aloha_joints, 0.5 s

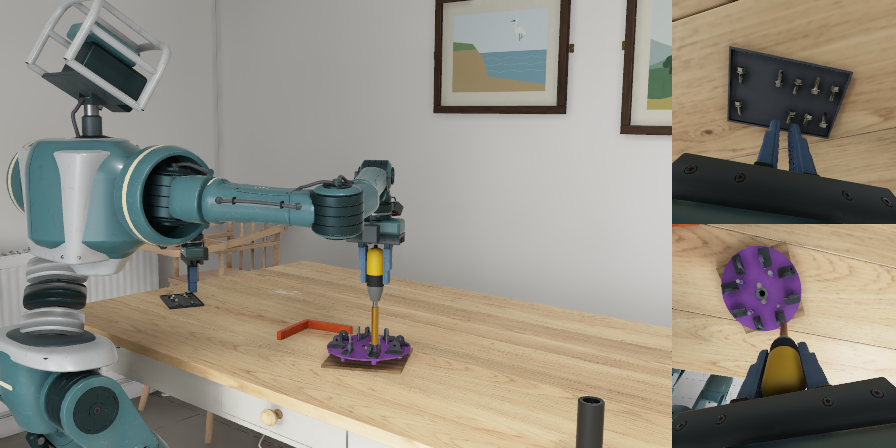R joints 83 70 -77 102 -91 96 8, 438 -373 199, 0 0 -100, 41 -91 0, 36. L joints 62 44 -64 57 71 -85 -18, 555 402 38, -1 -2 -100, 45 89 -2, 12. Torso joints 371. Base. Camera -783 -1405 543, 72 68 -14, 68 -73 0
[1.079, 0.775, -1.109, 0.995, 1.244, -1.475, -0.312, 0.11, 1.441, 1.223, -1.341, 1.783, -1.590, 1.681, 0.135, 0.32, 0.371, 0.000, 0.000, 0.000]

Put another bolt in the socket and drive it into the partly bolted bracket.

[1.080, 0.777, -1.115, 1.000, 1.229, -1.468, -0.314, 0.11, 1.433, 1.225, -1.343, 1.788, -1.593, 1.672, 0.137, 0.00, 0.371, 0.000, 0.000, 0.000]
